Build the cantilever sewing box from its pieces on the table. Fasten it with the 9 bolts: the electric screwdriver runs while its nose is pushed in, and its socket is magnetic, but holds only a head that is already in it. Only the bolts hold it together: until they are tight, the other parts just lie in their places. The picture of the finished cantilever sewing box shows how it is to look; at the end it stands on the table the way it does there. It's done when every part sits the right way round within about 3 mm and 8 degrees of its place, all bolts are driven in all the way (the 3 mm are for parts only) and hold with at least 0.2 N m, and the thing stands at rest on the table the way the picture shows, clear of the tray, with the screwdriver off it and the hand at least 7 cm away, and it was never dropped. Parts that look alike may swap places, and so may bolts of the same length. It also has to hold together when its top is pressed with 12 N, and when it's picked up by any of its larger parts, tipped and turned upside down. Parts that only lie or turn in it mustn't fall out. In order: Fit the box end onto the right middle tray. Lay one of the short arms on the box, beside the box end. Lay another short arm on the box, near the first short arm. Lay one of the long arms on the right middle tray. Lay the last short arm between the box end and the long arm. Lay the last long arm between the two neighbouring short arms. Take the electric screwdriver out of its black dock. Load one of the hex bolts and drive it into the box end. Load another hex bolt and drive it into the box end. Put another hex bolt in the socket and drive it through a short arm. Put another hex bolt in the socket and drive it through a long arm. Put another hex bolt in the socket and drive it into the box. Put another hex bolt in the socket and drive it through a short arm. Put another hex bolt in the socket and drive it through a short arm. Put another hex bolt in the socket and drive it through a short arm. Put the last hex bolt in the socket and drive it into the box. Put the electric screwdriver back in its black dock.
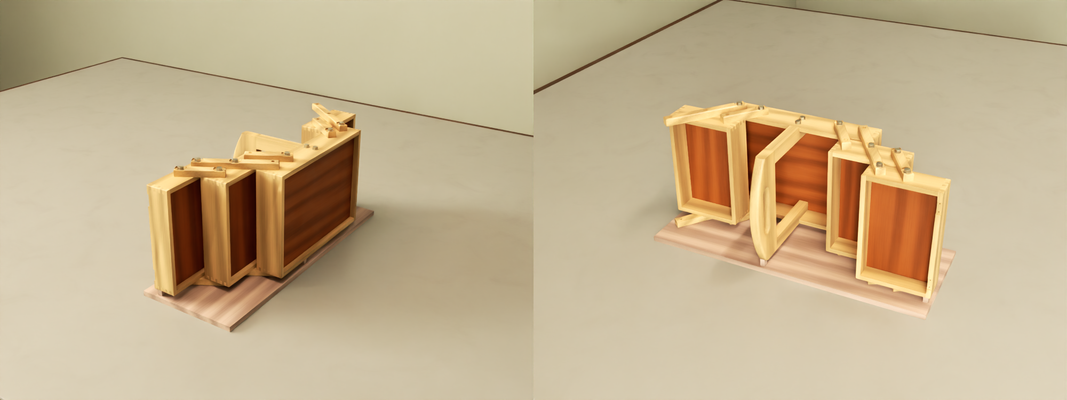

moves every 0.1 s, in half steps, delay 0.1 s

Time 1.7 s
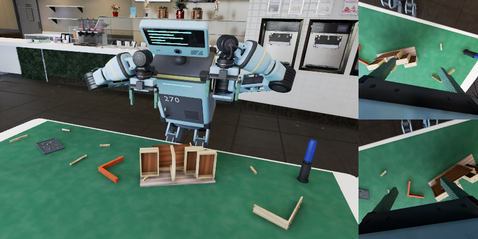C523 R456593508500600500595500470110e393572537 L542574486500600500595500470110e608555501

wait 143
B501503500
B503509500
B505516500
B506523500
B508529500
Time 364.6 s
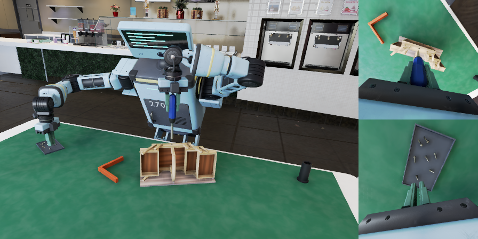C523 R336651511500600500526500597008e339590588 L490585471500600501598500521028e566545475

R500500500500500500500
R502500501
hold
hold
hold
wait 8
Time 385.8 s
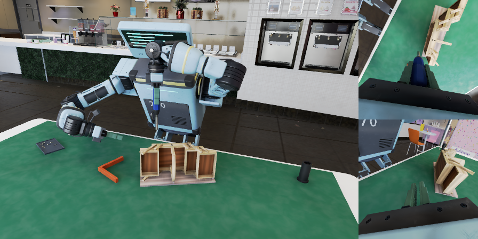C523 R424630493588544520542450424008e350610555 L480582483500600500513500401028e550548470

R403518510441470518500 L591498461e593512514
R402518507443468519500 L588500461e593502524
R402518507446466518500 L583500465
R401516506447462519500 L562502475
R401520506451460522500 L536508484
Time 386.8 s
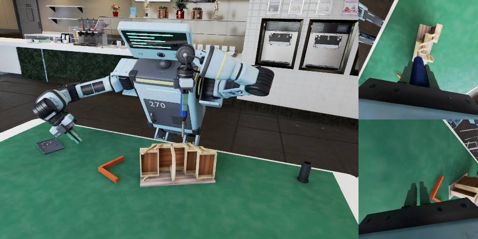C523 R374640502553584512579445527008e341599573 L502583474501600500513500401028e575553475

R422516546467448523500
R422516546470448523500
R422514546472448522500
R422514546476446524500
R422512546478444524500
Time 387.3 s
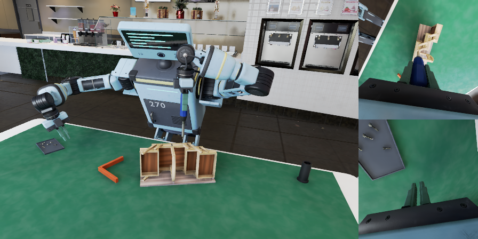C523 R351644516527596507559478578008e339592588 L502583474501600500513500401028e575553475

R422512546481444523500
R422512546483444525500
R426514543487446525500
R429518539490450525500
R449522528493464517500
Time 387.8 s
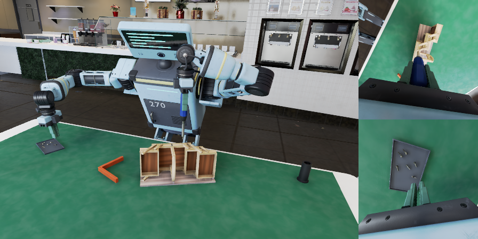C523 R331648527503600501517498599008e340582602 L502583474501600500513500401028e575553475

R471524517496480509500
R488516506499492504500
hold
hold
hold
hold
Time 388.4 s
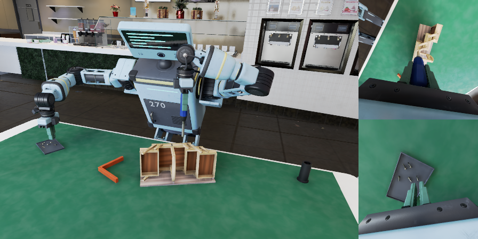C523 R329651529500600501511499599008e340581603 L502583474501600500513500401028e575553475

hold
hold
hold
R500502500
hold
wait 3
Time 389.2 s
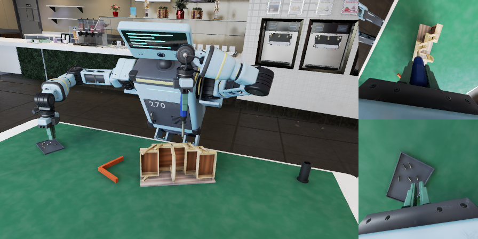C523 R329651529500600501511499599008e340581603 L502583474501600500513500401028e575553475

hold
hold
hold
hold
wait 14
R500506500 L500502500e503494502
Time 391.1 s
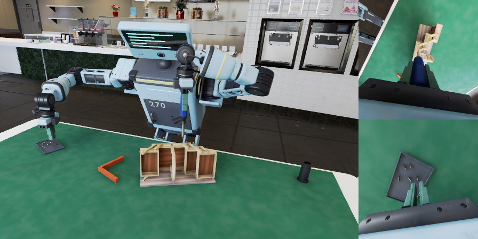C523 R329651529500600501511499599008e340581603 L502584474501600500513500401028e575553475

R500518500 L500510500
R497528500 L500516500
R499530502 L500520500
R500522500 L500516500
R500512500 L500510500
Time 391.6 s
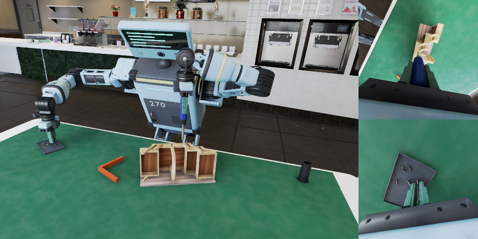C523 R329657529500600501511499599008e340582602 L502588474501600500513500401028e576554475

R500508500 L500506500
R500506500
R500504500 L500502500
L500504500
hold
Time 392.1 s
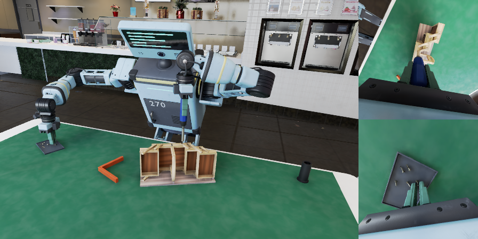C523 R329658529500600501511499599008e340583602 L502589474500600500513500401028e576555474

L500500500
hold
hold
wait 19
R500504500500500500492
L500502500
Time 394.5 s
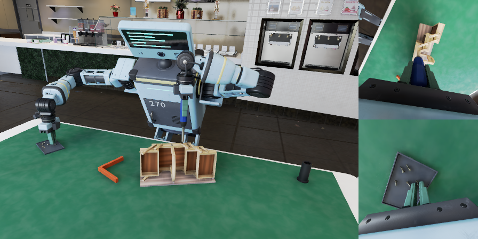C523 R328658528500600500511500599008e340583602 L502590474500600500513500401028e576555474

R500504503 L498506499
L498508499
L500510500
L500508500
L500512500
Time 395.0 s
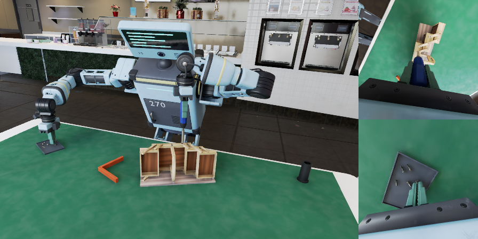C523 R328658528500600500511500599002e340583602 L502591474500600500513500401028e576556474

R500496503 L500512500
R502482501 L500510500
R517466493500508497500 L500510500
R540460484502522494500
R566462475504536491500
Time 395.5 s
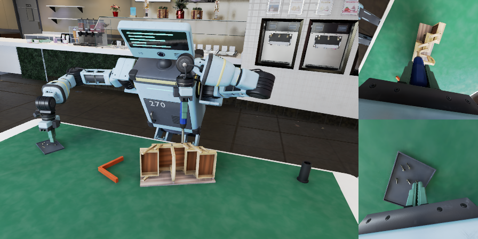C523 R333652527502600501519499598002e340582602 L502592474501600500513500401028e576556474

R589468467506546487500
R598472464508550486500
R600472462509552487500
R598472464509552487500e497528452
R596474464511550488500 L500510500
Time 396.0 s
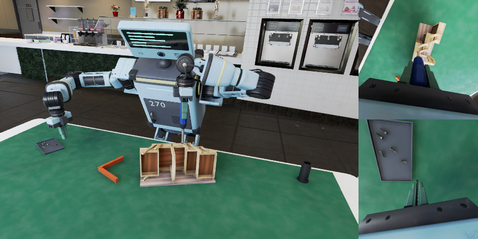C523 R356645519513599504556490582002e339589593 L502592474501600500513500401028e576557474

R596476464512548486500
R596476464514550488500
R594474466515550489500e506524436
R594474466515548489500
R594474466517548490500 L500510500
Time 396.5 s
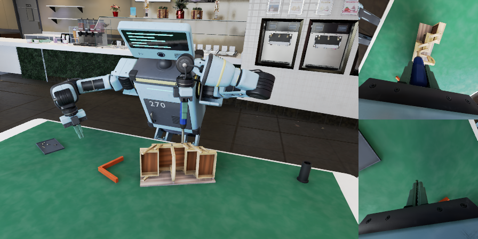C523 R381638510526596507585474547002e341596576 L502592474501600500513500401028e576557474

R593472465518548488500
R593472465520548489500
R596474464520548489500
R596474464521548490500e527510426
R594472463523546492500
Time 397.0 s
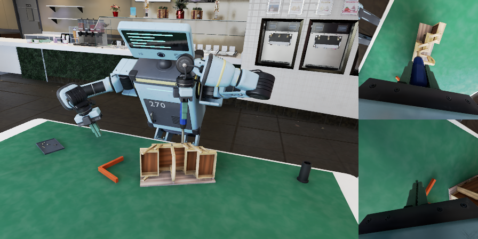C523 R407630500538592509592462501002e347602555 L502592474501600500513500401028e576557474

R594472463524544490500
R594474466524546490500
R594474466526546491500 L500510500
R594474466527544492500
R596476464528542491500
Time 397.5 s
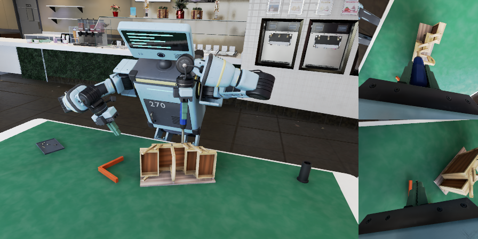C523 R435622490550586512578462450002e358603536 L502593474501600500513500401028e576557474

R594478463530542492500
R593482465530542492500e552494446
R594484466532542493500 L500510500
R596486464532542493500
R596486464533540494500
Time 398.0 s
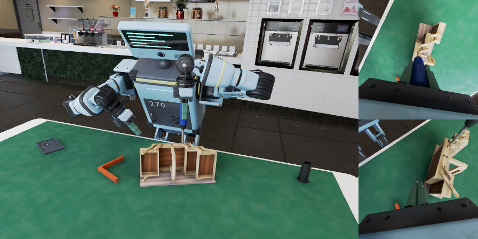C523 R459617482560579515552476418002e374602520 L502593474501600500513500401028e576557474

R594486466533538494500
R591490468532536493500
R572502477523528494500 L501510498
R548516487514516498500
R531528495507508497500
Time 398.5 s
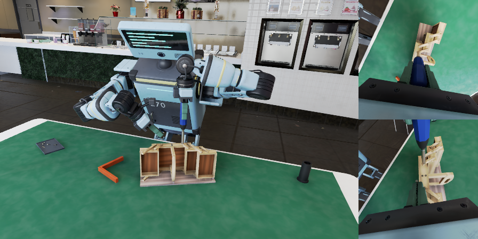C523 R482616474568572516524499403002e389603512 L502593474500600500513500401028e576557474

R520534499
R512532504e502510501
R508524503 L500510500
R503516500
R501508498
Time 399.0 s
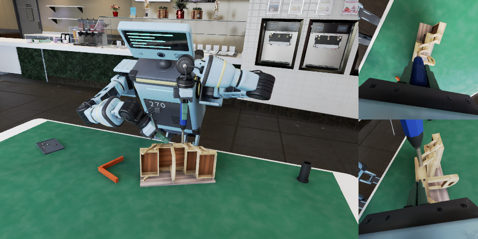C523 R486623475569571516522500402002e390606512 L502593474500600500513500401028e576558474

hold
R500504500
hold
hold
hold
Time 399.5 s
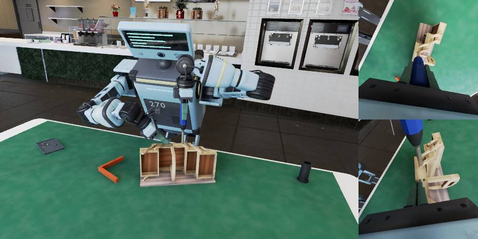C523 R486623475569570515522500402002e390606512 L502593474500600500513500401028e576558474

hold
hold
hold
hold
hold
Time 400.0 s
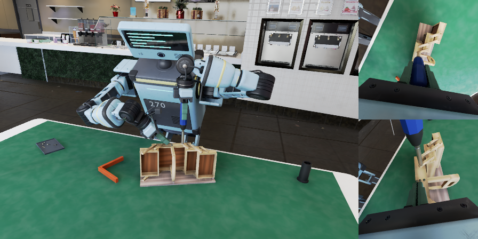C523 R486623475569570515522500402002e390606512 L502593474500600500513500401028e576558474

hold
hold
hold
Re491474496
Re483454493
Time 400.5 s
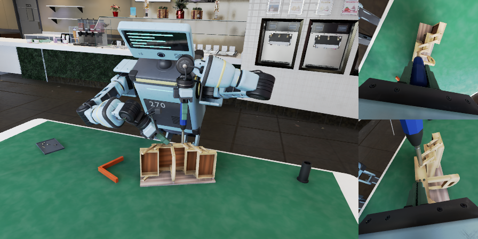C523 R486623475569570515522500402002e389604512 L502593474500600500513500401028e576557474

Re483448493
Re485450494
Re489452495
hold
hold
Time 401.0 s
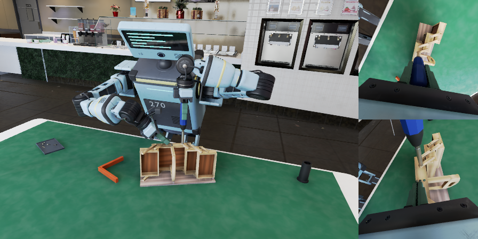C523 R486623475569570516522500402002e386593511 L502593474500600500513500401028e576557474

hold
hold
hold
hold
hold
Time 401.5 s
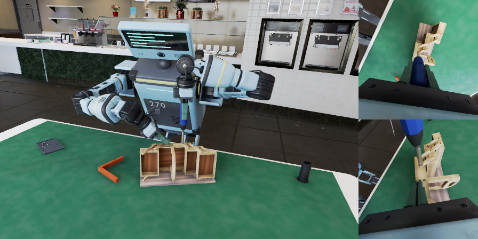C523 R486623475569570516522500402002e386593511 L502593474500600500513500401028e576558474

hold
hold
hold
L500506500
L500498500
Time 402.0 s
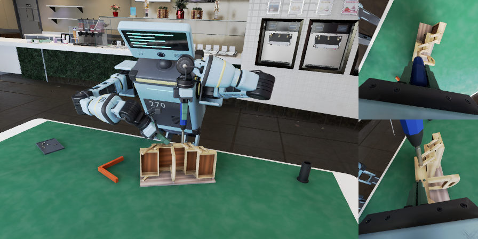C523 R486623475569570516522500402002e386593511 L502593474500600500513500401028e576557474

L500492500
L500486500e499488504
L500476500
L499464502500498500500
R497500498 L491462503500490500500
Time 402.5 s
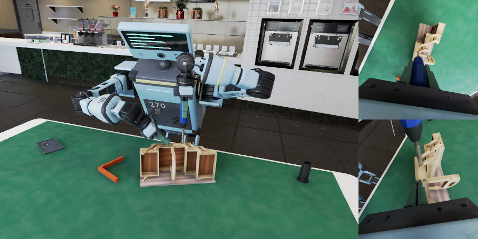C523 R486623475569570516522500402002e385593511 L502589474500600500513500401028e576555475

R490486498e494482501 L472466509500472500500
R481470499501500498500 L454474517500452500500
R468460507501500491500 L441486525500436500500
R459470517504500483500 L435496530500430500500e445460498
R451496529506500470500 L432498531500426500500
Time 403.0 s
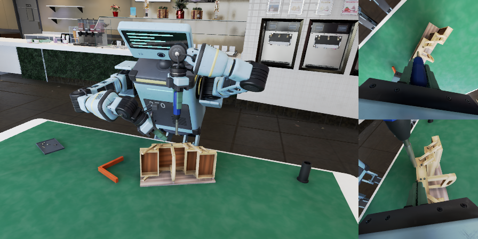C523 R481617475572568516522500402002e379591514 L491583478501600500551500414028e564545474

R445518540509500460500 L432498531500426500500
R441530547511500456500 L433500529500426500500
R442532548509500455500 L435498528499426502500
R445532547509498455500 L437498527499428502500e439478507
R450526541510498461500 L437498527500430500500
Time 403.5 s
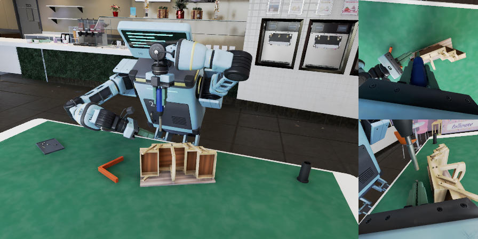C523 R465623488593531520522500402002e364615536 L471583487501600500596499473028e547537475

R462518530508500471500 L438498525500432500500e437488507
R477512518504500483500 L445498523499438502500e443500502
R492506509 L460500519499454502500
L478498511502474501500
R501500498500500500500 L492498504502488501500
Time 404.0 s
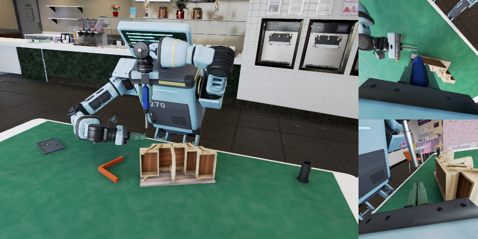C523 R459626492596516522522500402002e362621544 L459583492501600499598500519028e534535477

hold
hold
hold
hold
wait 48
L499508502
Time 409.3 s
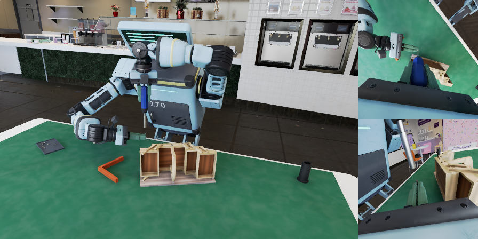C523 R459626492596516522522500402002e362621544 L459583492500600500598500521028e534535477

L499520502
L498526499
L498526499
L500520500
L500514500
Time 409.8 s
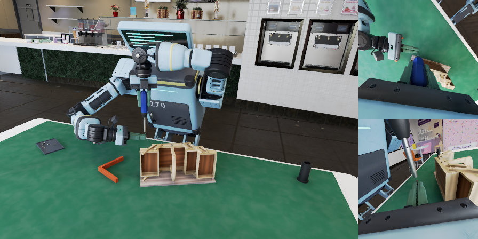C523 R459626492596516522522500402002e362621544 L458589492500600500598500521028e533538475

L500508500500506500500
L500506500500512500500
L500504500500524500500
L499502502500536500500
L499500502500550500500
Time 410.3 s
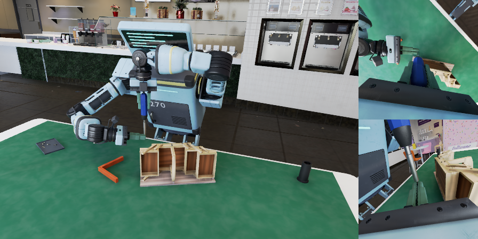C523 R459626492596516522522500402002e362621544 L458591492500600500600500504028e533540474

L500500503500564500500e497514493
L504500501500572500500
L504500498500576500500
L502502497500580500500
L497502498500582500500e491522492
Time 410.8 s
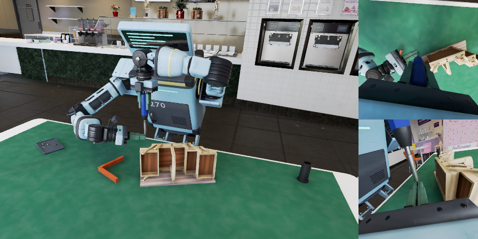C523 R459626492596517521522500402002e362621544 L459591492500600500576500435028e532546471

L497502500498584499500
L499502502498582499500
L502502501499576502500
L500502500500568500500e497516493
L500500500500546500500
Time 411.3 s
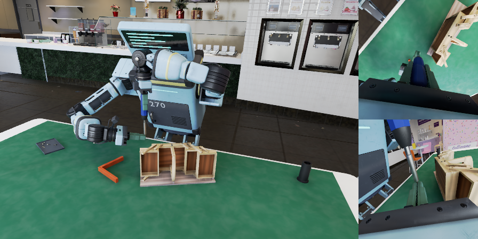C523 R459626492596517522522500402002e362621544 L459591492500600500521500402028e530552469

hold
L500502500
hold
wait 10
R500498500501500498515
R500498500501500498507
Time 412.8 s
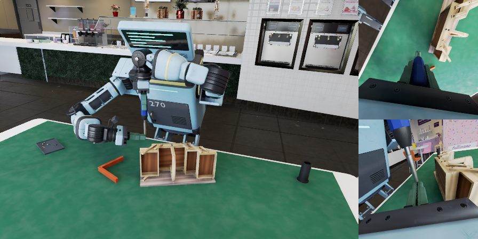C523 R459626492596517522522500402002e362621544 L458591492501600500513500401028e530552469

hold
R499502502
hold
hold
hold
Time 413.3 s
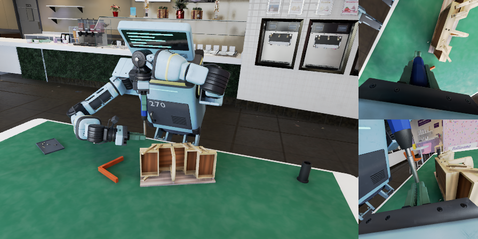C523 R459626492596516522522501402008e362621544 L458592492500600500513500401028e530552469

R485498497497500500500 L500488500
R464498492494498501500 L500474500
R438502491479496505500 L507460497
R422510492460492509500 L517454493e522466510
R415518492445486513500 L543464481e552464509
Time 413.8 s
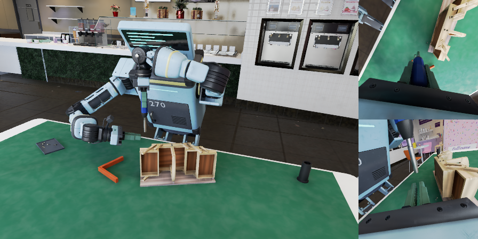C523 R449626491595521521524490403008e358619547 L459586491500600500513500401028e532548470

R417524496438480515500 L568480469
R419526494437478517500e478476514 L582492462e586506496
R417526493437474517500 L588498461
R416524495438470515500 L584498463
R416524495440468517500 L582498462e583516507
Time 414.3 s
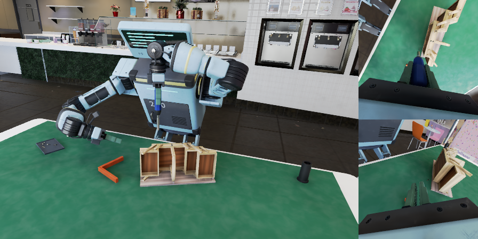C523 R424634489585548520548441435008e353613551 L481582482500600500513500401028e554549470

R415524497441466518500 L582500462e586500521
R413522498441462518500 L581500464e587500526
R409520508443458519500 L581498464
R405512514447456519500 L581496464
R404508523452454520500e476470534 L577500466
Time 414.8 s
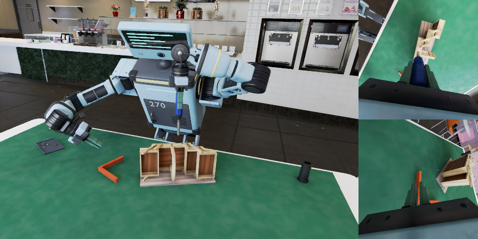C523 R402639489571569516571430487008e349609557 L501582473500600500513500401028e576552476

R400506528455454520500 L571504469
R401504531457452519500 L548504480
R401504531460450519500 L524504490
R401506531462446520500 L508504496
R401506531465446522500
